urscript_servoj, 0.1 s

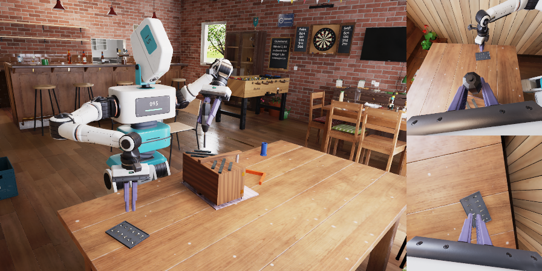R joints 87 51 -90 85 -94 89 54, 519 -331 879, 0 -5 -100, -35 -94 5, 12. L joints 137 28 -122 85 -30 60 144, 513 29 1161, 15 -56 -82, -97 -26 0, 34. Torso joints 340. Base. Camera 1385 -744 1457, -72 63 -30, 65 76 4
servoj([1.5139, 0.8948, -1.5713, 1.4873, -1.6407, 1.5553, 0.9510]) # right
rq_move(232) # right
servoj([2.3929, 0.4901, -2.1319, 1.4811, -0.5189, 1.0390, 2.5135]) # left
rq_move(187) # left
set_torso([0.340])
set_base([0.000, 0.000, 0.0000])

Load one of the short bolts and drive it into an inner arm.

servoj([1.4802, 0.8858, -1.5657, 1.4483, -1.6514, 1.5224, 1.1668]) # right
rq_move(226) # right
servoj([2.3939, 0.4910, -2.1312, 1.4801, -0.5180, 1.0416, 2.5127]) # left
rq_move(207) # left
set_base([0.000, 0.000, -0.0002])
